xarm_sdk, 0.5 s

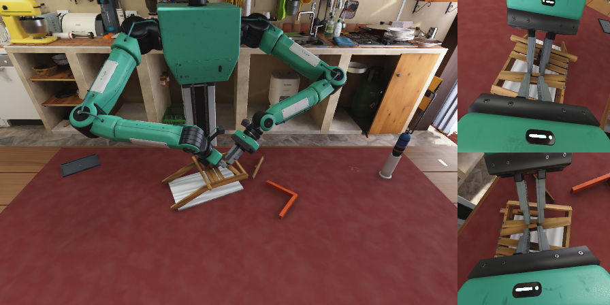R 473 -1 96, -27 54 -80, 89 45 1, 16. L 463 32 100, 29 -75 -59, -94 -35 0, 16. Base. Camera 1194 -165 700, -77 21 -60, 25 97 1
right.set_servo_cartesian([473.0, -1.1, 95.9, 179.6, -36.8, 117.0])
right.set_gripper_position(127)
left.set_servo_cartesian([463.1, 31.9, 100.3, -179.7, -53.6, -69.5])
left.set_gripper_position(127)
base.move(0.0, 0.0, 0.0)

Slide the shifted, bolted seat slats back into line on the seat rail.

right.set_servo_cartesian([478.1, -8.6, 98.1, 179.7, -36.0, 116.7])
right.set_gripper_position(4)
left.set_servo_cartesian([460.5, 38.7, 96.7, -180.0, -52.3, -69.1])
left.set_gripper_position(0)
